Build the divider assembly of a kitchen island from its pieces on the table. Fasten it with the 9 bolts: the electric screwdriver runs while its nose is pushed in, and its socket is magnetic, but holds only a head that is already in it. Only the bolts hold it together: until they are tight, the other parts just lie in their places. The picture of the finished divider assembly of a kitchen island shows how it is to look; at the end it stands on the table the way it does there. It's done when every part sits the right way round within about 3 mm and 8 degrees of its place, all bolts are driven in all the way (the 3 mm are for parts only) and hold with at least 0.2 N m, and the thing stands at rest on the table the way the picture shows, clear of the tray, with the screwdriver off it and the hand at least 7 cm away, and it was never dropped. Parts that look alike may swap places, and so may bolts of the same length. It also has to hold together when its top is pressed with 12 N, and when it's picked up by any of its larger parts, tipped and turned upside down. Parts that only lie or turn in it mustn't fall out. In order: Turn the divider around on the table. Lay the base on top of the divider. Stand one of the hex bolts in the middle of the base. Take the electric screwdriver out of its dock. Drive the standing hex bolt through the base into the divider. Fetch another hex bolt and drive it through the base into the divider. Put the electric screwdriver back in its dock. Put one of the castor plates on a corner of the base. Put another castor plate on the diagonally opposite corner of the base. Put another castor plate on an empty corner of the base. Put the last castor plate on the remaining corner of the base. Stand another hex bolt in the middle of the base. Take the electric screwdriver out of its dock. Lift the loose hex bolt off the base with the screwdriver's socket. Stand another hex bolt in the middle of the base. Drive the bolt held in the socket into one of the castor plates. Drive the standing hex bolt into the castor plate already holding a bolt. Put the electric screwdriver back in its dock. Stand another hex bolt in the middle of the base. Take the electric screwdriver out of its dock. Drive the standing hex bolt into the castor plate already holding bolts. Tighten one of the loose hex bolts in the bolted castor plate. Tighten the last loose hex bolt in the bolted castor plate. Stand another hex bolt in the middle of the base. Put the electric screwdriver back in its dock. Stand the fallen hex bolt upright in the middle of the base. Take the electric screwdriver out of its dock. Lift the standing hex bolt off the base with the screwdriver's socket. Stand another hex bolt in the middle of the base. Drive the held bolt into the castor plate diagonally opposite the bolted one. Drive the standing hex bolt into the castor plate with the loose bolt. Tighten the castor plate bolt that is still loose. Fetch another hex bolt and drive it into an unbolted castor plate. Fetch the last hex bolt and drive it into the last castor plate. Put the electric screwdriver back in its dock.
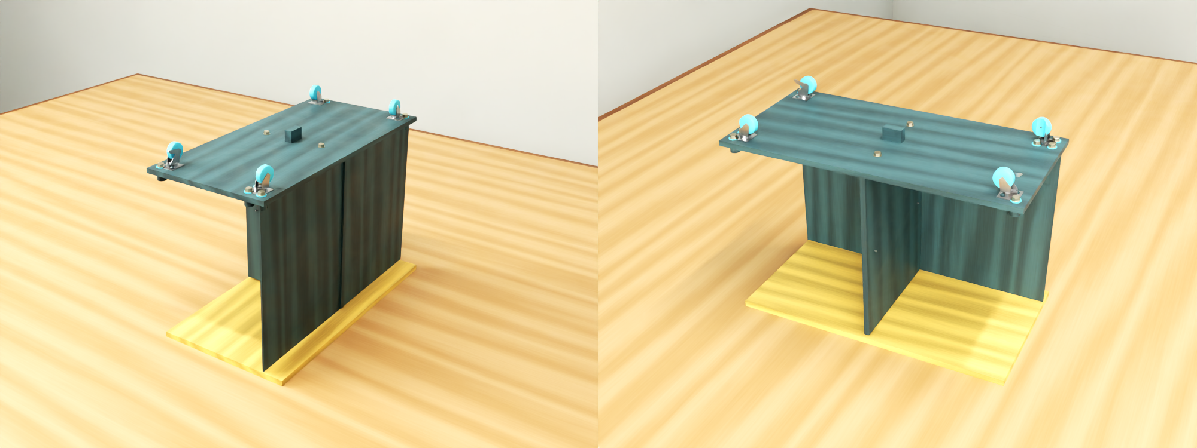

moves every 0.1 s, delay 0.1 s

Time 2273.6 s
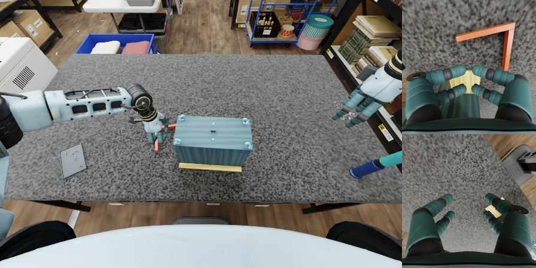C558 R600587325506600498430503429056t518464631i519536631m481536631r481464631e625548253 L459646339515599499507500600008t519512610i519488609m481488609r481512609e399558292 E500558

R433490518e481496548
R439491516 Le499505500
R450492513500500500500e482491536
R465496508 Le499504500
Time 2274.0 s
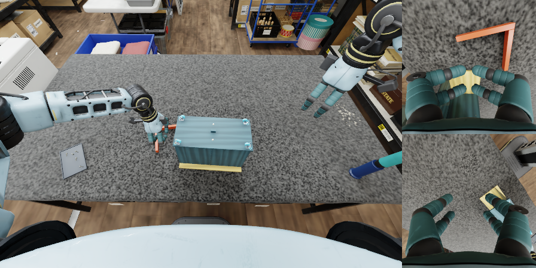C558 R579584331505600498429502429056t518464631i519536631m481536631r481464631e620548268 L459647338515599499507500600008t519512610i519488609m481488609r481512609e399558292 E500558

R480497504e491493514
hold
hold
hold
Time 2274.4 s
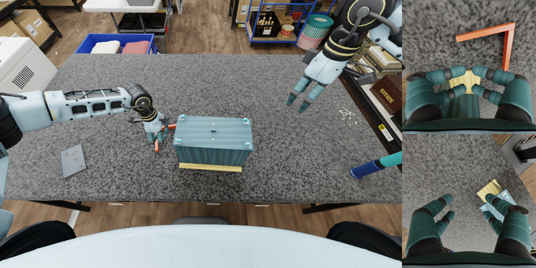C558 R571582333506600497429502429056t518464631i519536631m481536631r481464631e616546274 L459646338515599499507500600008t519512610i519488609m481488609r481512609e399558292 E500558

hold
hold
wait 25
L495500499501497500500
L484500498501489500500
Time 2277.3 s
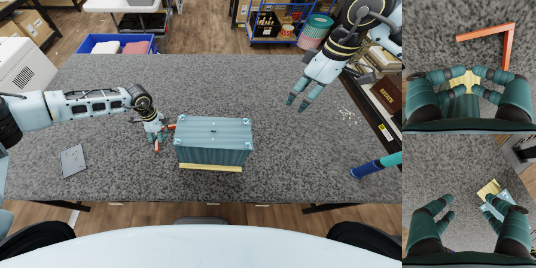C558 R570582334505600497429502429056t518464631i519536631m481536631r481464631e616546274 L459646338515599499507500600008t519512610i519488609m481488609r481512609e398558292 E500558

L469501497500480500500
R499499498 L452502494500469500500
L440502492500462500500
L433502492500457500500
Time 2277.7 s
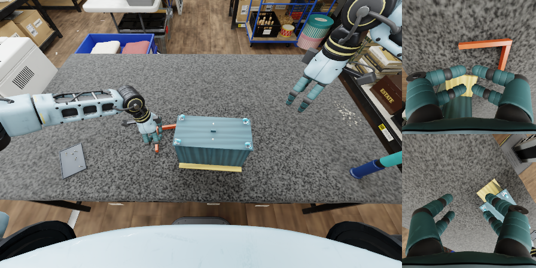C558 R570582333505600497429502429056t518464631i519536631m481536631r481464631e616546274 L451646338515599503489499599008t519512610i519488609m481488609r481512609e393557287 E500558

L430502493500455500500
L429501493500454500500
L429502493500454500500
L430502493500454500500
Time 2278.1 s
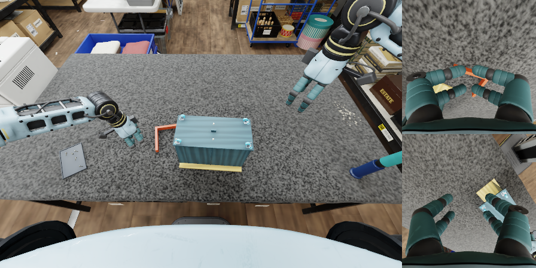C558 R571582333505600497429502429056t518464631i519536631m481536631r481464631e616546274 L430647336513599510444499583008t519512610i519488609m481488609r481512609e383556275 E500558

L430503493500454501500
L430504493501454501500
L430505493501454501500
L431506493500454501500
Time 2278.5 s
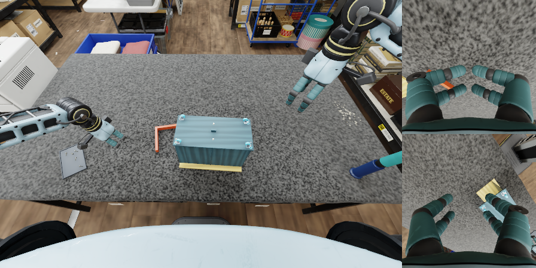C558 R571582334505600497429502429056t518464631i519536631m481536631r481464631e616546274 L407648335506599515410499544008t519512610i519488609m481488609r481512609e377555264 E500558

L431508493500458500500
L432512493500468500500
L433517492500480501500
L434523492
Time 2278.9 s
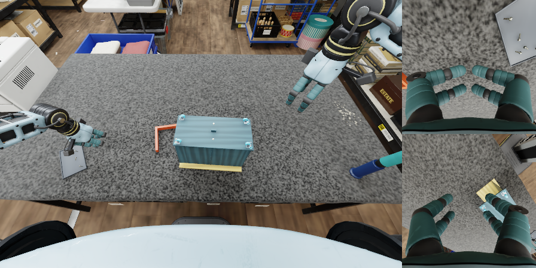C558 R570582334505600497429502429056t518464631i519536631m481536631r481464631e616546274 L385651333499599516400499499008t519512610i519488609m481488609r481512609e375555258 E500558

L438526493
L444528495501499501500e506511515
L455529496
L471528498
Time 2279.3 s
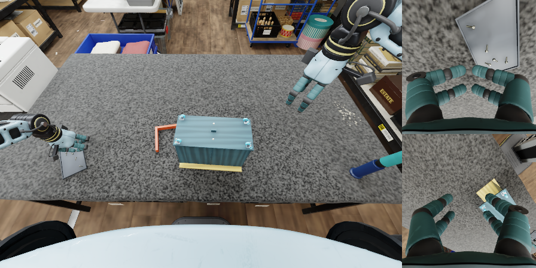C558 R571582334505600497429502429056t518464631i519536631m481536631r481464631e617546274 L365659331498599515400500491008t519512610i519488609m481488609r481512609e376558260 E500558

L486524499
L495516499
hold
hold
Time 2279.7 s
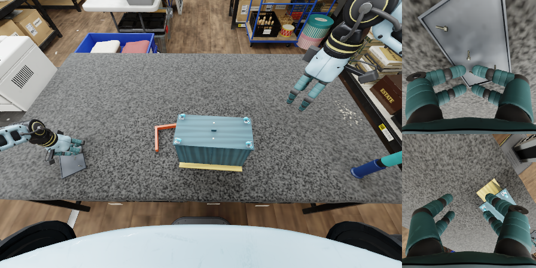C558 R571581334505600497429502429056t518464631i519536631m481536631r481464631e616545274 L357666330498599516400499491008t519512610i519488609m481488609r481512609e378561264 E500558

hold
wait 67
L501500499
L501502497501500500500
L501504496502500500500
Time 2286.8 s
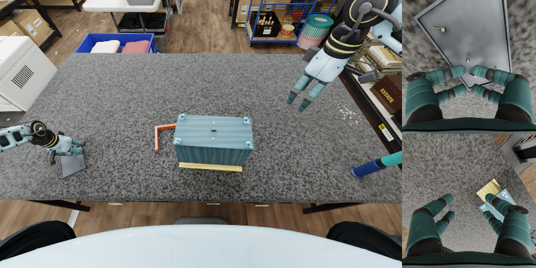C558 R571581334505600497429502429056t518464631i519536631m481536631r481464631e616545275 L357667330497599516400499491008t519512610i519488609m481488609r481512609e378562265 E500558

L501505495503500500500
L502506497503500500500
L502506498503500500500
L502505499503500500500
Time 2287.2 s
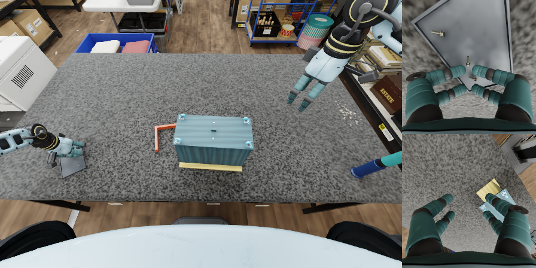C558 R571581334505600497429502429056t518464631i519536631m481536631r481464631e616545275 L357669329497598519400499491008t519512610i519488609m481488609r481512609e378562264 E500558

hold
hold
hold
hold
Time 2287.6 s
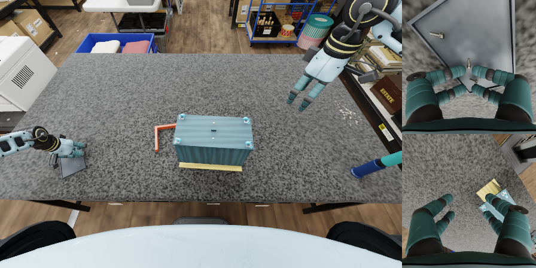C558 R570581334505600497429502429056t518464631i519536631m481536631r481464631e616545275 L357670330497598521400499491007t519512609i519488609m481488609r481512609e378562264 E500558

hold
Li500500501
Lt500501501
hold
hold
Lt500501501
Li500499501
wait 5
L500501499500500502500i500499502
L500500499500499508500
L501499499499498513500i500498502
L501499499499497517500t500501501
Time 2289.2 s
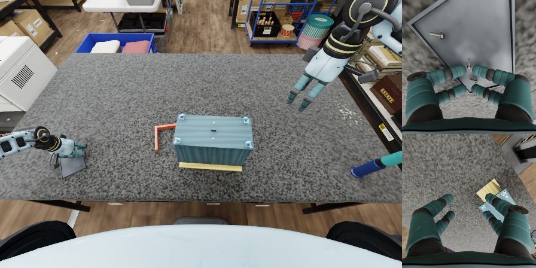C558 R570581334505600497429502429056t518464631i519536631m481536631r481464631e616545275 L357670330493598520401495490007t519512609i519489609m481488609r481512609e378562264 E500558

L501498500499496519500
L501497500499496520500t500499500
L501497500500497518500t500499499
L500497500500498513500
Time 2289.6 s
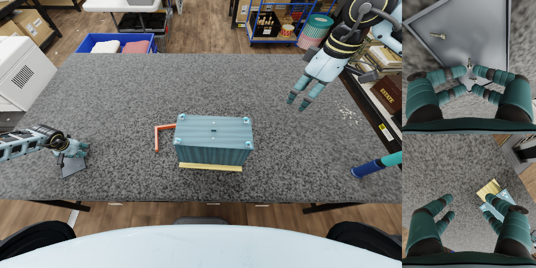C558 R570581334505600497429502429056t518464631i519536631m481536631r481464631e616545275 L356669329473595518404475487008t519512610i519488609m481488609r481512609e378560265 E500558

L500498500
hold
Li500498501
hold
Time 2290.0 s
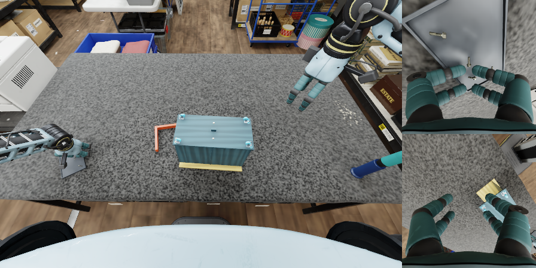C558 R570581334505600497429502429056t518464631i519536631m481536631r481464631e616545275 L356668329465592517407467486008t519512609i519488610m481488609r481512609e378560266 E500558

hold
hold
Li500499501
hold
hold
Li500499500
hold
hold
hold
Li500500501
hold
hold
Li500501500
hold
hold
hold
hold
hold
hold
hold
Li500500499
hold
hold
hold
hold
Li500500501
hold
hold
hold
hold
hold
Li500499500
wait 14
L500499499
hold
hold
hold
hold
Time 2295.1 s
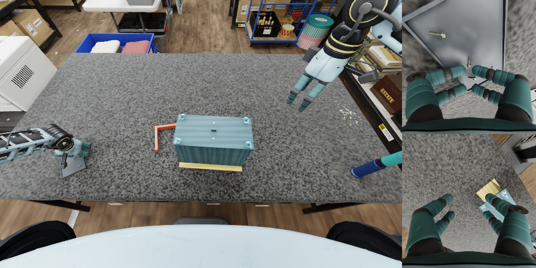C558 R571581334505600497429502429056t518464631i519536631m481536631r481464631e616545275 L356668329465592517407467486008t519512609i519488609m481488609r481512609e378560266 E500558

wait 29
Lt500499500i500501500m500501500r500499500
Lt500495500i500505500m500505500r500495500
hold
Lt500495500i500505500m500505500r500495500
Lt500496500i500505500m500505500r500495500
Lt500499500i500502499m500502499r500498499
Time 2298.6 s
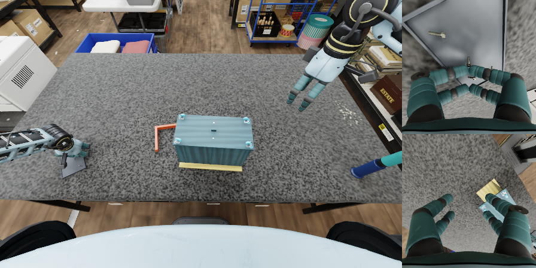C558 R571581334505600497429502429056t518464631i519536631m481536631r481464631e616545275 L356668329465592517407467486000t519507609i519492609m481493609r481507609e378560266 E500558

Lt500498499i500503498m500503498r500497498
Li500503498m500503498r500497498
hold
Lr500497498
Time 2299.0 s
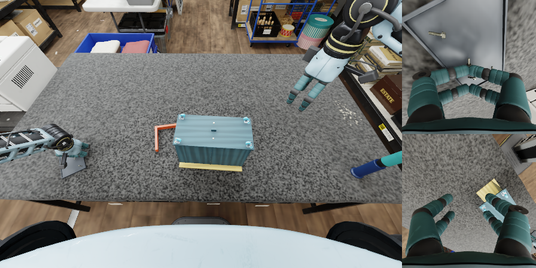C558 R571581334505600497429502429056t518464631i519536631m481536631r481464631e616545275 L356668329465592517407467486000t519506609i519493609m481494609r481506609e378560266 E500558

hold
hold
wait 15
Li500502499m500502499r500498499
Lt500499500i500501500m500501500r500499500
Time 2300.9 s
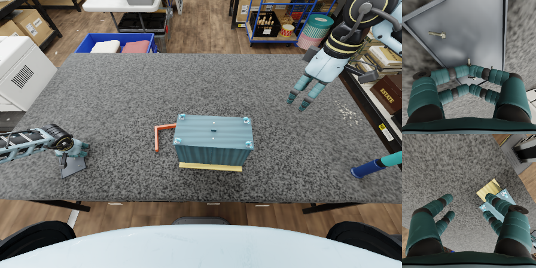C558 R571581334505600497429502429056t518464631i519536631m481536631r481464631e616545275 L356668329465592517407467486000t519506609i519493609m481494609r481506609e378560266 E500558

Lt500506500i500494500m500494500r500506500
hold
hold
hold
